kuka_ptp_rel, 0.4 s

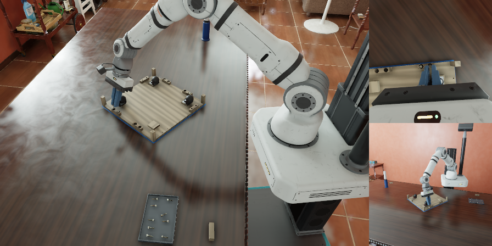R joints 31 52 82 30 42 -95, 668 -274 49, 29 22 -93, 66 -75 3, 6. Torso joints 455. Base. Camera 486 645 776, -7 -73 -68, -99 10 0

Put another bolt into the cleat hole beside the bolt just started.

PTP_REL {A1 -0.09, A2 0.45, A3 0.09, A4 0.31, A5 -0.49, A6 -0.33}
GRIP(3.8)
